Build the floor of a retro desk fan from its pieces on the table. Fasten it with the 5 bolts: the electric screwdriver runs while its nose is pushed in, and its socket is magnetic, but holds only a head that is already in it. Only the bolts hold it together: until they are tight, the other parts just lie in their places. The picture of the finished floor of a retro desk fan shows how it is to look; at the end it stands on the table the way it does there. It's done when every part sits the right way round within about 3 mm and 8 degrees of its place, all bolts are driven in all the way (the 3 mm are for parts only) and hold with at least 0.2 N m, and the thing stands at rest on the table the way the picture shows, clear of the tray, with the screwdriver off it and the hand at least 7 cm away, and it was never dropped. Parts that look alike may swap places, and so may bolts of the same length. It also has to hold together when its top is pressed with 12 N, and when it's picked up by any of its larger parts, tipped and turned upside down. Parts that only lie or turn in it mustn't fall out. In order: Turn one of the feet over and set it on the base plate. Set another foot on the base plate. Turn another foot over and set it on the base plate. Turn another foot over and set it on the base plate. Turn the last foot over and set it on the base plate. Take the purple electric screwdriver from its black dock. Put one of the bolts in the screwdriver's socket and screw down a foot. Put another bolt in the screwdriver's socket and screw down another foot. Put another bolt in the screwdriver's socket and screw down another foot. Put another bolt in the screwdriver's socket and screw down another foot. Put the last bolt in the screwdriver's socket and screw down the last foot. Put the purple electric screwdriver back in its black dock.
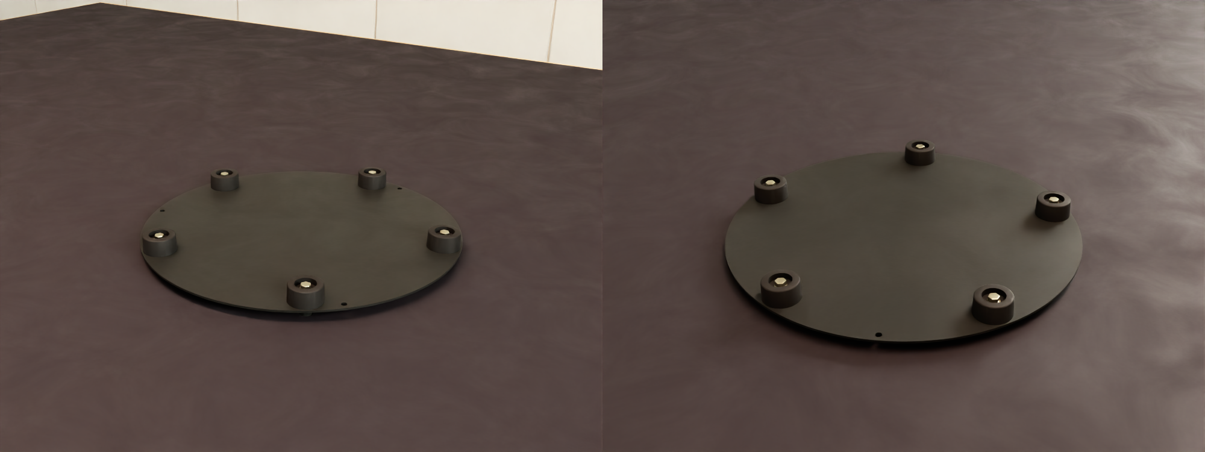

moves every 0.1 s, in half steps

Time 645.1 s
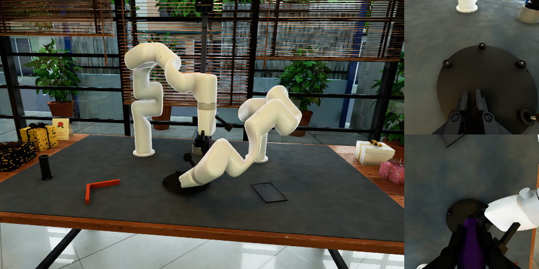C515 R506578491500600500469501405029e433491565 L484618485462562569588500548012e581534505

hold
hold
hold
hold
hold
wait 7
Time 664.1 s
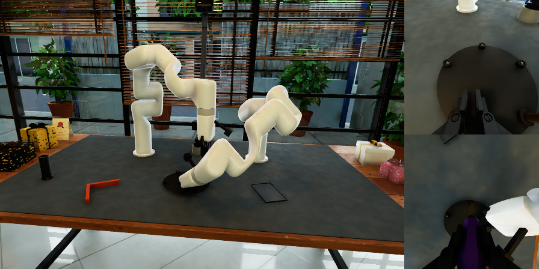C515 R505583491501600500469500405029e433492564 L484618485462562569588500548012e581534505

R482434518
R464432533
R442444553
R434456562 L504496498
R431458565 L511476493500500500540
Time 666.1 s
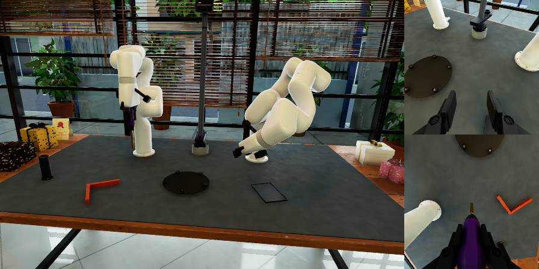C515 R415558531501600500469501405029e410498637 L544586495462562569587501548052e612502537

R398496505 L514492502
R398498502 L507496501
R399498498
R399496495
R393490493
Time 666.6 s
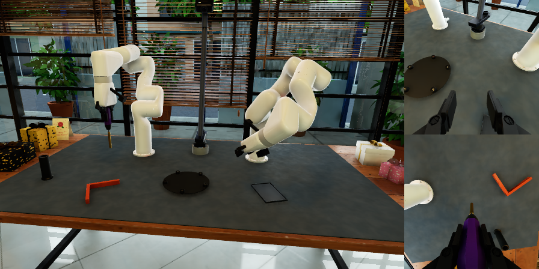C515 R388557531501600500469501405029e411497635 L545585495462562569588500548052e612501539

R394490491499500502500
R397490488
R400490485
R401488481
R400488475
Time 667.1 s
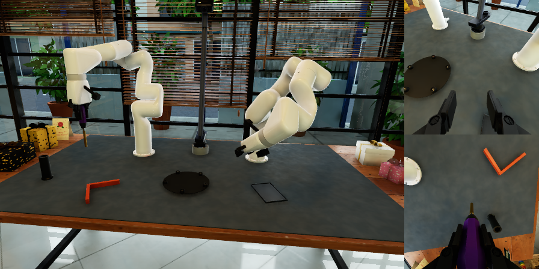C515 R361555527501600500469500405029e409491624 L545585495462562569588500548052e612501538

R400488469
R404490465
R408490460
R411488453
R411486447
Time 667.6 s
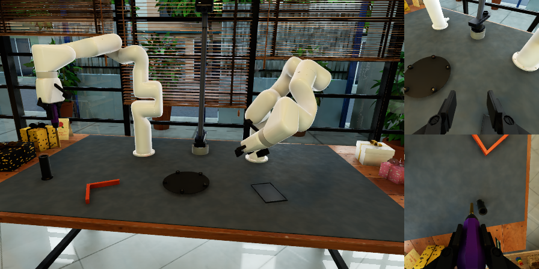C515 R335552517501600500469500405029e406485599 L545585495462562569588500548052e612501538

R420494452
R433504461
R460516479
R484524494
R496522502
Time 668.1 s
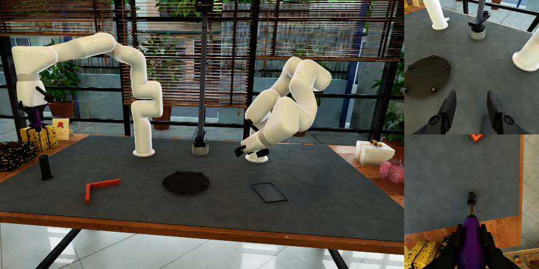C515 R323556510501600500469500405029e407487575 L545585495462562569588500548052e612501538

R502514501
R503506500
hold
hold
hold
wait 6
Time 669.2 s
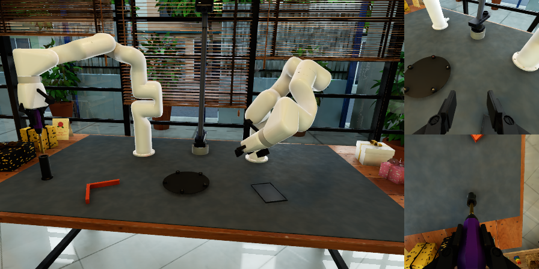C515 R323557510501600500469500405029e407487576 L545585495462562569588500548052e612501538

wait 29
R500506500
R498518499
R498534499
R500544500
R502550501
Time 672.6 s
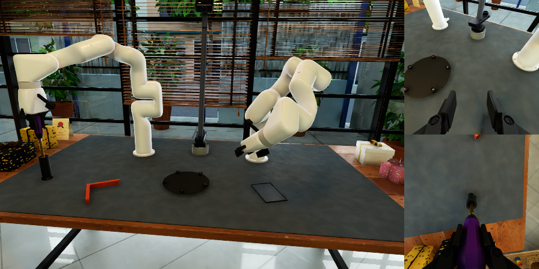C515 R323564510501600500470500405029e407487574 L545585495462562569588500548052e612501538

R502554501
R502554501
R500552503
R499548502
R501540498
